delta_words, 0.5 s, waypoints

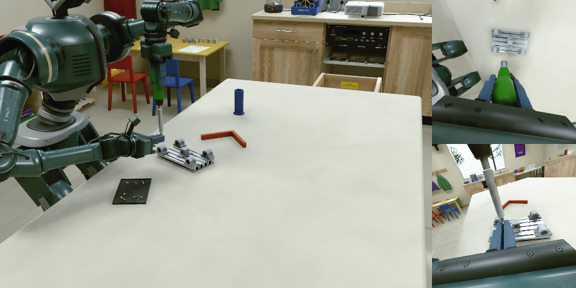R -189 579 1400, 60 17 78, 79 0 -61, 3. L -183 390 1408, 0 100 0, 62 0 -78, 36. Base. Camera 682, 0 39 92, 100 1 0

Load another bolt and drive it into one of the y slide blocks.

R right 1 up 8 ccw 6 close 3 L up 1 tipaway 0 close 10
